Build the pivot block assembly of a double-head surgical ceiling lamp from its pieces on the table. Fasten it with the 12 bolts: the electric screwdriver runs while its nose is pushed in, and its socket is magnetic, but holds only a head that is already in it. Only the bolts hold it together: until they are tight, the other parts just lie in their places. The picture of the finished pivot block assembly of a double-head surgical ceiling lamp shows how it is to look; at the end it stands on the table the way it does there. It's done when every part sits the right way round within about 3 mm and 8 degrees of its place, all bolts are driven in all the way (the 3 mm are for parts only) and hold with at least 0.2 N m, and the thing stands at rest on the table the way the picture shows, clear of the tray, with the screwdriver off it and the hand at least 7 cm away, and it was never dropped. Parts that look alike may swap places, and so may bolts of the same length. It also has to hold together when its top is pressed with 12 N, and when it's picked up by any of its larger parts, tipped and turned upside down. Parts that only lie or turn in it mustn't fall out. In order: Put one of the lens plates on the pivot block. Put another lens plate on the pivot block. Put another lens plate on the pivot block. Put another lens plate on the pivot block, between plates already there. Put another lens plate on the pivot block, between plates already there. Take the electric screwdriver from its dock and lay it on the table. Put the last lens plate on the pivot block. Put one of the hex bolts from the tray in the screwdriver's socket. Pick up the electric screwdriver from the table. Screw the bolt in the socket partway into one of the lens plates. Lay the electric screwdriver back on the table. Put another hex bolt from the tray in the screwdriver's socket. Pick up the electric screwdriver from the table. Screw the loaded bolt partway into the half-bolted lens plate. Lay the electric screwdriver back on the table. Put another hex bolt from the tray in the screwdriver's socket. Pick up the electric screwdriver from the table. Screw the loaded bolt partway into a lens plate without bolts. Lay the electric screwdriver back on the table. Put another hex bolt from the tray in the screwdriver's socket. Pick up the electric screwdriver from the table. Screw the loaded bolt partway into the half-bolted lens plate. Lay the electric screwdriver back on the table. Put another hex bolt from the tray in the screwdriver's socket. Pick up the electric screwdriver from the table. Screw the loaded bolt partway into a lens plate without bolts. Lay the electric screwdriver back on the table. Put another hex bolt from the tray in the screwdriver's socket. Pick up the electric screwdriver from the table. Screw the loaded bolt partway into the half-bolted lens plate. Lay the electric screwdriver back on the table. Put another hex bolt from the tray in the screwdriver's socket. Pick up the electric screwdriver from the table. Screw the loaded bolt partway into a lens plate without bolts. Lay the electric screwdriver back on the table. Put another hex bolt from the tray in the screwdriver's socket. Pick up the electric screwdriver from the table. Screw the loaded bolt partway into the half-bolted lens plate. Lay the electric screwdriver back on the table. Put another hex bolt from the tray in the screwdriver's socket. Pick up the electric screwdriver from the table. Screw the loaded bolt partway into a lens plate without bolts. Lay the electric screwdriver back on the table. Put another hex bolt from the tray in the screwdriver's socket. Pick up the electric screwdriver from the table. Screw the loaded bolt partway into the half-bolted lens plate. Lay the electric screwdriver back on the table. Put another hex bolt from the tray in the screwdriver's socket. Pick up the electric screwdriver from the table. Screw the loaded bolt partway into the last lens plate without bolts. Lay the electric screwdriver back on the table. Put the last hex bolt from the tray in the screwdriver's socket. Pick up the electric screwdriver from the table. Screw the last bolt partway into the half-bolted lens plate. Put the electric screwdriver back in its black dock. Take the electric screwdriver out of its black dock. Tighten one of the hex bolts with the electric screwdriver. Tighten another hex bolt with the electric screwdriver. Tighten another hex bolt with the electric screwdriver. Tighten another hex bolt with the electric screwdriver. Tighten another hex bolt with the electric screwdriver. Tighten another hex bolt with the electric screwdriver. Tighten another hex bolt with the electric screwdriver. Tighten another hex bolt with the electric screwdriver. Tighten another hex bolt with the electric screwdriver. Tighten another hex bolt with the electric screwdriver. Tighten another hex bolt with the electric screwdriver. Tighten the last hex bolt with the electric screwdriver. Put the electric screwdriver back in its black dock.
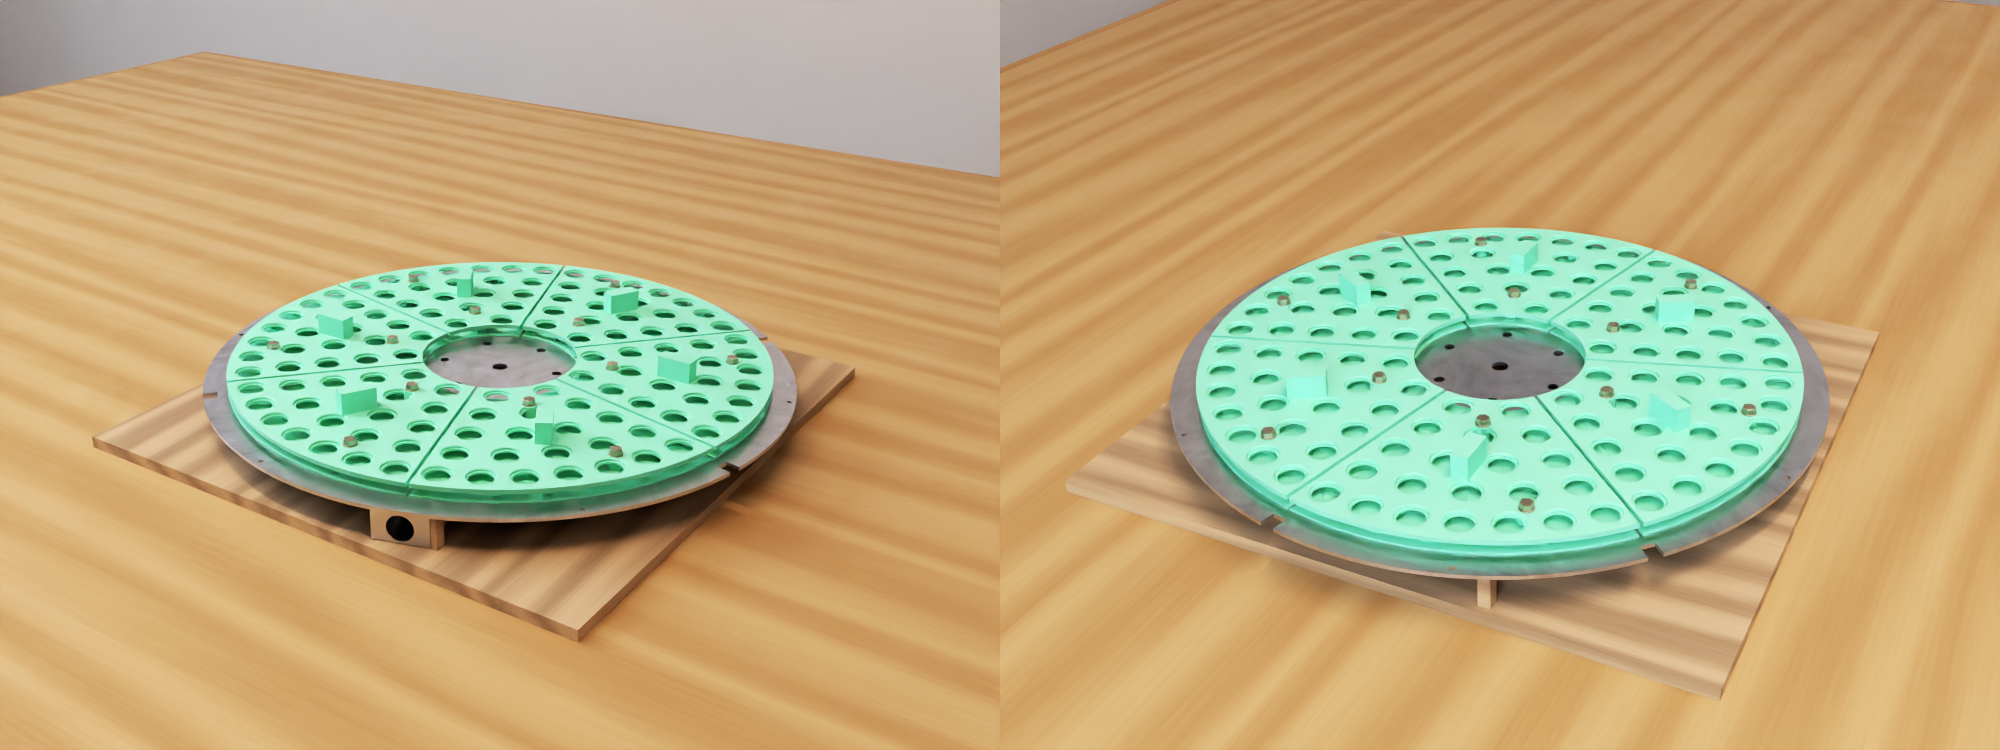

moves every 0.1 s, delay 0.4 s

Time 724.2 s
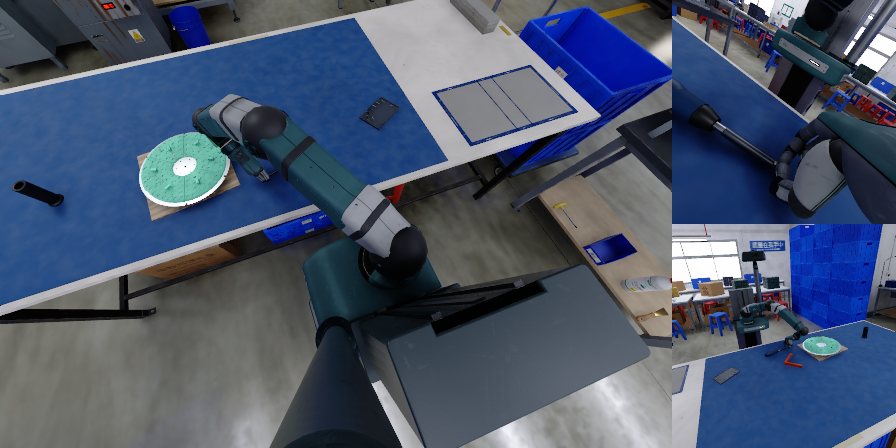C569 R439670362528596505555488418000t518541606i519553608m507545563e467584330

R502499500508501508500
R502498500508501509500
R502498500508501510500
R502499500509501510500
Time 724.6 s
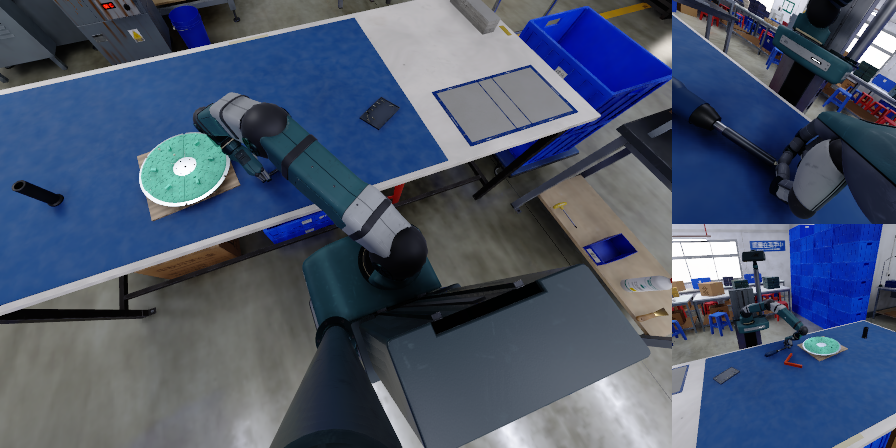C569 R439670362525596507555491417000t518541606i519553608m507545563e468583330

R502499500508501509500
R501499500507500508500
R501500500505500507500t502507496
R501500501504500504500
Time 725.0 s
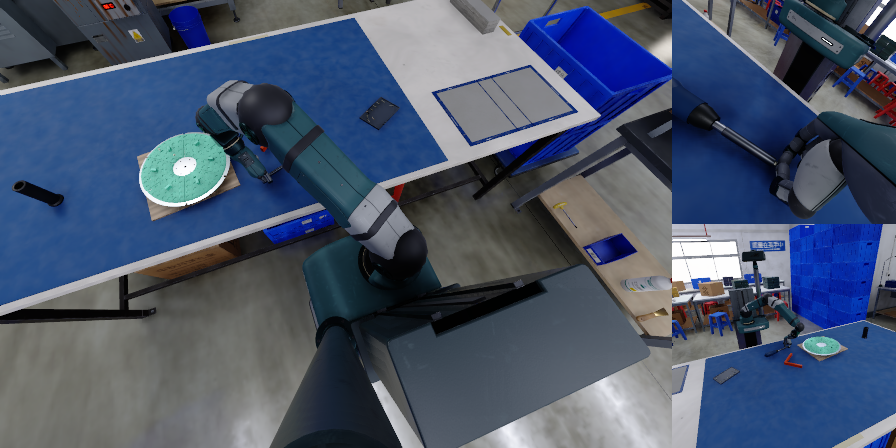C569 R439670363513597519554509416000t518541606i519553608m507545563e471571327

R501499501
R502499501499500499500
R502500501498500498500
R501501501498500498500
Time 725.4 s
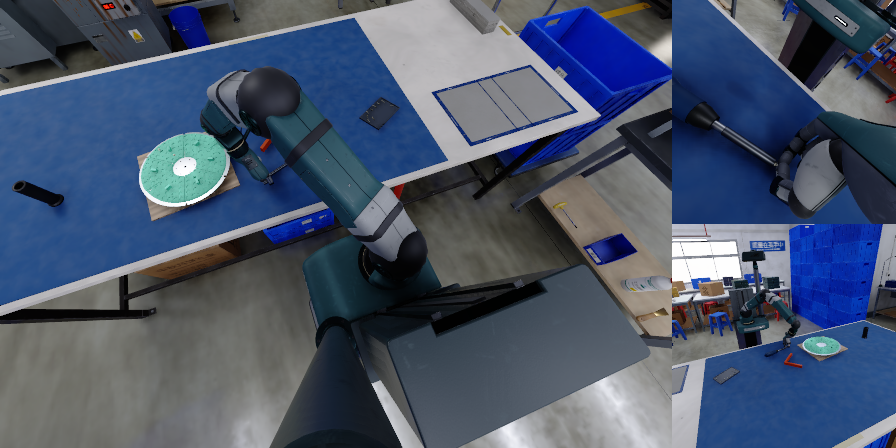C569 R439670363503596528552522417000t518541606i519553608m507545563e475563324

R499500500
R498499499
R498499498
R497500498500500500500
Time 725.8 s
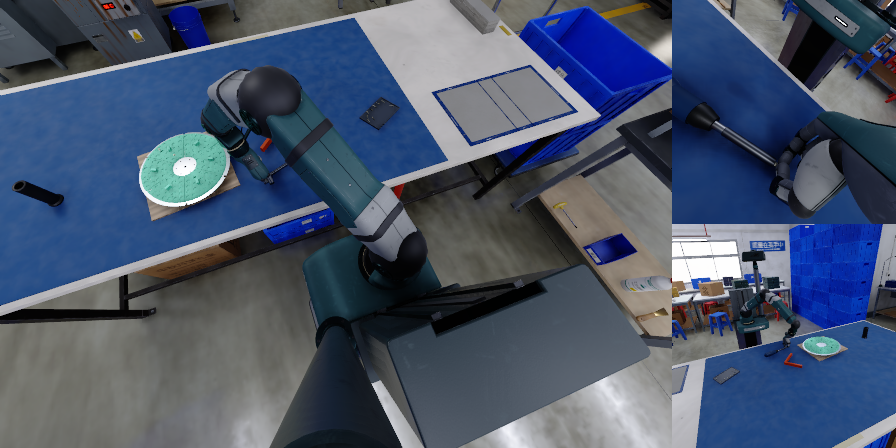C569 R439670363504596527552521417000t518541606i519553608m507545563e476562324

R497500498
R498500498
R499500499500500500500
hold
